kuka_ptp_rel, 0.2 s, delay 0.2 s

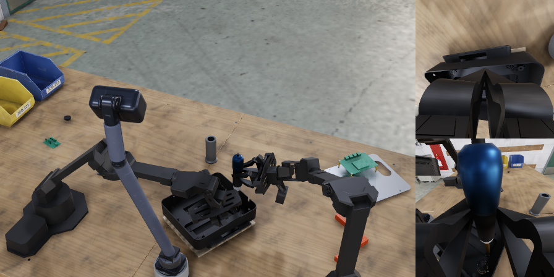R joints 38 0 124 91 52 61, 286 -86 193, -8 94 -33, 100 9 0, 29. L joints 86 46 41 -15 92 132, 149 -86 109, 25 0 -97, -70 69 -18, 0. Camera -810 -521 1282, 70 34 -63, 42 -91 -2

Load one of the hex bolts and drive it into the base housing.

R: PTP_REL {A1 -0.36, A2 0.33, A3 0.74, A4 0.62, A5 0.33, A6 -1.25}
R: GRIP(24.8)
